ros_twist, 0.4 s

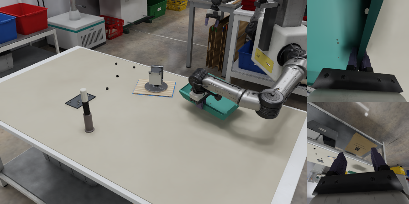R 196 -605 207, 24 28 -93, -97 10 -22, 66. L 528 244 86, -19 -15 -97, 83 50 -24, 11. Base. Camera 970 1444 899, -14 -83 -53, -99 17 -1

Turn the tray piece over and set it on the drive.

right_twist: {linear: {x: 0.066, y: 0.150, z: 0.030}, angular: {x: -0.08, y: -0.82, z: 1.54}}
right_gripper: {position: 0.066}
left_twist: {linear: {x: -0.036, y: -0.101, z: 0.034}, angular: {x: -0.51, y: 0.41, z: 0.95}}
left_gripper: {position: 0.000}
cmd_vel: {linear: {x: 0.000, y: 0.000}, angular: {z: 0.000}}
